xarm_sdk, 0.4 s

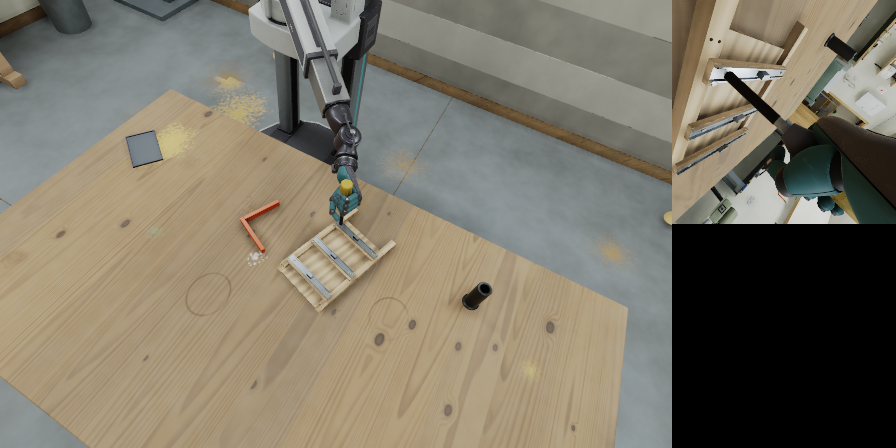R 628 516 144, 98 -17 -13, 13 96 -23, 0, tips 36 64 102, 19 32 74, 5 29 74, -8 26 68, -20 28 67. Base. Camera 1118 742 943, -50 -21 -84, -49 87 7
arm.set_servo_cartesian([628.2, 515.8, 144.2, -119.4, 74.4, -128.2])
arm.set_gripper_position(0)
arm.move_thumb(36.0, 63.9, 102.5)
arm.move_index(19.2, 31.6, 73.5)
arm.move_middle(5.5, 29.3, 73.8)
arm.move_ring(-7.9, 26.1, 68.3)
arm.move_little(-19.9, 27.7, 66.7)
base.move(0.0, 0.0, 0.0)

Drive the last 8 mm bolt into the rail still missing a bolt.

arm.set_servo_cartesian([628.4, 516.1, 144.5, -120.4, 74.3, -129.1])
arm.move_thumb(34.1, 65.1, 101.3)
arm.move_index(20.0, 30.6, 68.4)
arm.move_middle(6.5, 28.3, 72.8)
arm.move_ring(-9.0, 27.1, 59.3)
arm.move_little(-18.0, 28.6, 52.7)
base.move(0.0, -0.2, 0.0)
